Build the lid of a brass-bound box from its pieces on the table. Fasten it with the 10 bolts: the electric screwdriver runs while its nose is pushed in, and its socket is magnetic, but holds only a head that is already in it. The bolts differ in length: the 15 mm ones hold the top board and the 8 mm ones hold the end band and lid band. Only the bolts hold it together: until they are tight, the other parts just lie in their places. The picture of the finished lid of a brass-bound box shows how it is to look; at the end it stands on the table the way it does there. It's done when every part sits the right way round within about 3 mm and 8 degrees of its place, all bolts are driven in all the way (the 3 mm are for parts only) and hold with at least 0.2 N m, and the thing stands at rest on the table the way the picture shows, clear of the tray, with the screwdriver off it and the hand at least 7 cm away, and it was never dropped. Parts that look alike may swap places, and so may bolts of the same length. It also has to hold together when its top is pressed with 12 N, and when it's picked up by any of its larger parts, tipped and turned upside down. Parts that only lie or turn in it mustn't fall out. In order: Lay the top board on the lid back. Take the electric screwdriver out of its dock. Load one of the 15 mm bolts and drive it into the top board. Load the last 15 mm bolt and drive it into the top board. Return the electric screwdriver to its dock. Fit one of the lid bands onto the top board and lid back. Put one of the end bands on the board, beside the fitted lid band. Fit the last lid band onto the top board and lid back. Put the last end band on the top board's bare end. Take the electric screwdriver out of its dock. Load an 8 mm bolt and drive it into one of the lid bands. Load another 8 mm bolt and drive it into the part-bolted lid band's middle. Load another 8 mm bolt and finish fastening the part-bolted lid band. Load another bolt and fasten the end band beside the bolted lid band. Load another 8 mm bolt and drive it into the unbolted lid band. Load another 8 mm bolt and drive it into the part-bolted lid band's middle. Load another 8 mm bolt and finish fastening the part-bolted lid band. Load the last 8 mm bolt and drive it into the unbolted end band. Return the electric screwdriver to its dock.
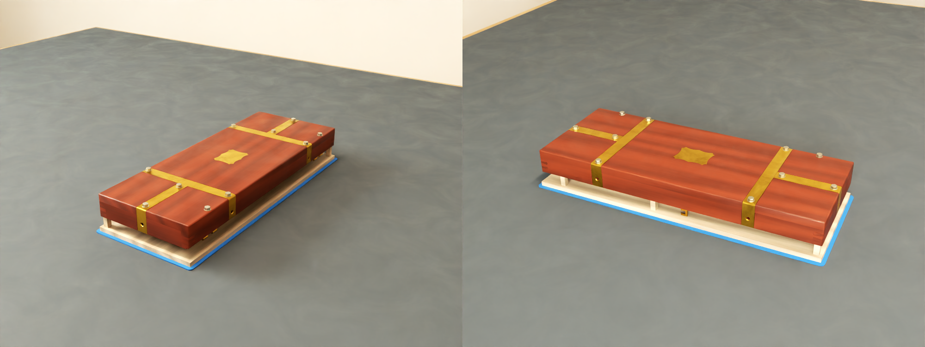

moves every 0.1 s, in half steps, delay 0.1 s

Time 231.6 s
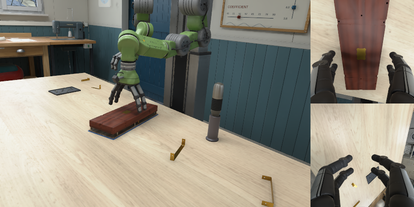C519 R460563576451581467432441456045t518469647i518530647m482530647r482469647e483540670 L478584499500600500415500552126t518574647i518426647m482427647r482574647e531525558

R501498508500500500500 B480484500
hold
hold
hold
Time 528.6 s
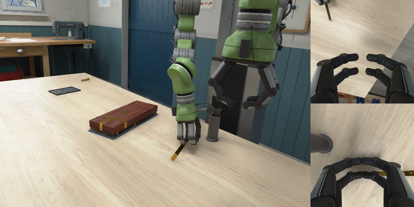C519 R539598446517598492461500408000t518493630i518505630m482506630r482494630e536539528 L548538369499600500587500450015t519516630i518484631m482484631r482516630e579498437

R510506498510500525500
R510508498506500518500
R510508498502500510500
R508510499
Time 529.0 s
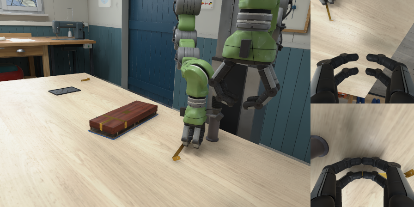C519 R541600445500600499460499408000t518493630i518505630m482506630r482494630e540537523 L548538369499600500587500450015t519516630i518484631m482484631r482516630e579498437

R507510501
R504506501
R503502500
hold
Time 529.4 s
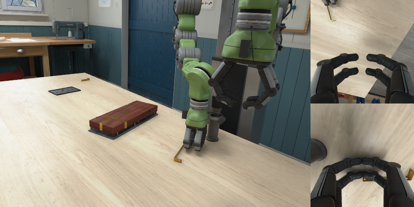C519 R542602445500600499460499408000t518493630i518505630m482506630r482494630e540538522 L548538369499600500587500450015t519516630i518484631m482484631r482516630e579498437

R500498503500500500500
hold
hold
hold
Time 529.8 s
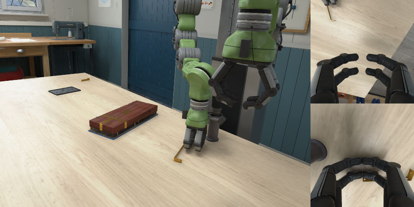C519 R542602445500600499460499408000t518493630i518505630m482506630r482494630e540537522 L548538369499600500587500450015t519516630i518484631m482484631r482516630e579498437

Rt500500499i500498499m500498499r500502499
Rt500497500i500503500m500503500r500497500
Rt500493500i500509500m500508500r500492500
Rt500492501i500510500m500509500r500491500
Rm500507501
hold
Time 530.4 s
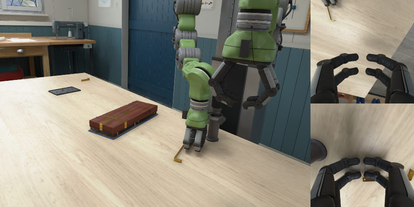C519 R542602445500600499460499408010t518487630i518512630m482512630r482488630e540537522 L548538369499600500587500450015t519516630i518484631m482484631r482516630e579498437

hold
hold
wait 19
R500494503
R500484503
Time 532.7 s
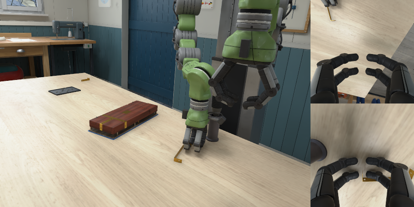C519 R542602445500600499460499408016t518484631i518516630m482516631r482484630e540537522 L548538369499600500587500450015t519516630i518484631m482484631r482516630e579498437

R497468500500506500500
R494452500500514500500
R491440498500528500500
R487432494500542500500
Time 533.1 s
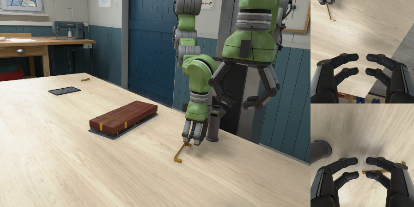C519 R541594444500600499454499411016t518484631i518516630m482516631r482484630e540535522 L548538369499600500587500450015t519516630i518484631m482484631r482516630e579498437

R484438488500550500500
R484450488500554500500
R482470490502556501500
R482484493500558500500e493486483
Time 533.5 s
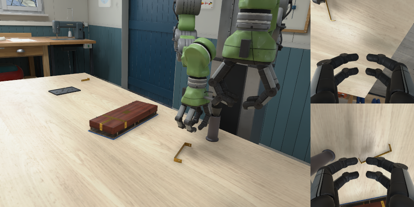C519 R537582442500600499424499435016t518484631i518516630m482516631r482484630e539528520 L548538369499600500587500450015t519516630i518484631m482484631r482516630e579498437

R482494493500558500500
R482498490500556500500
R484500488500556500500
R482504490500558500500
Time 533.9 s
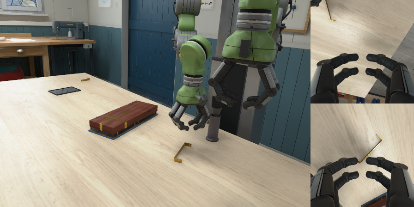C519 R533581439500600499404499473016t518484631i518516630m482516631r482484630e538525517 L548538369499600500587500450015t519516630i518484631m482484631r482516630e579499437

R482518490500558500500
R481534491499556502500
R481548494499552502500
R484554494497548500500
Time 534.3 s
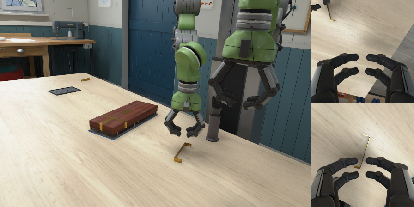C519 R529587437499600500401499516016t518484631i518516630m482516631r482484630e536523514 L548538369499600500587500450015t519516630i518484631m482484631r482516630e579499437

R490548496497536500500
R493532499499522502500
R497516503499510502500
R500504503498504499500
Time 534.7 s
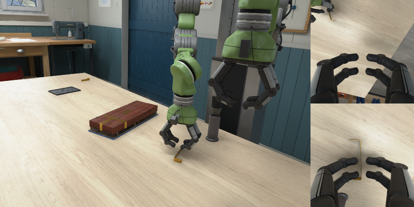C519 R527596436499600500408499539016t518484631i518516630m482516631r482484630e535525512 L548538369499600500587500450015t519516630i518484631m482484631r482516630e579499437

hold
hold
hold
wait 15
R502504501
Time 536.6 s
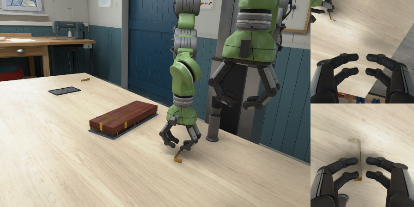C519 R527596436500600500408500540016t518484631i518516630m482516631r482484630e535526512 L548538369499600500587500450015t519516630i518484631m482484631r482516630e579499437

R503510500
R503516500
R503520500499502502500e501514496
R503518503
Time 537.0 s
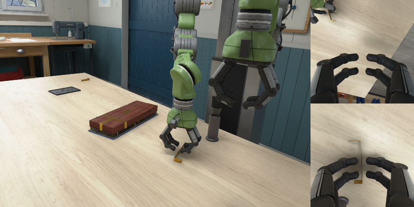C519 R527599435500600500408500540016t518484631i518516630m482516631r482484630e535526511 L548538369499600500587500450015t519516630i518484631m482484631r482516630e579499437

R503512503
hold
hold
R500498503
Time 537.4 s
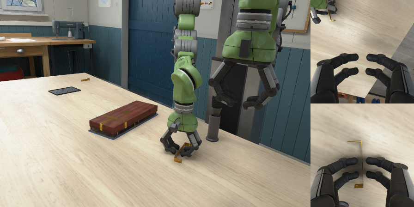C519 R528602435499600500409499541016t518484631i518516630m482516631r482484630e535528511 L548538369499600500587500450015t519516630i518484631m482484631r482516630e579499437

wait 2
Rt500502500i500499501m500499500
Rt500506500i500495501m500495500r500504501
hold
Rt500505500i500495500m500495500r500505501
Rt500504500i500494500m500495500r500506500
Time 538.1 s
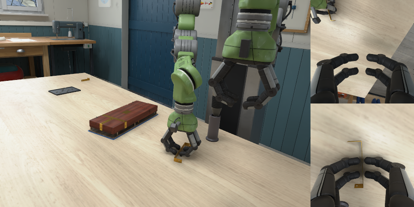C519 R528602435499600500409499541007t518489631i518512631m482512631r482487631e535528511 L548538369499600500587500450015t519516630i518484631m482484631r482516630e579499437

Ri500494500m500495500r500506500
Rt500504500i500494500m500495500r500506500
Rt500504499i500496499m500496499r500505499
Rt500500499i500497498r500502498
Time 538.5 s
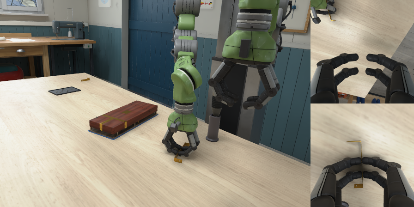C519 R528602435499600500409499541000t518493631i518506632m482507631r482493632e535528511 L548538369499600500587500450015t519516630i518484631m482484631r482516630e579499437

Rt500502497i500494495m500495496r500505495
Ri500493495m500494495r500506495
Ri500494496m500495496
Ri500495497r500505497
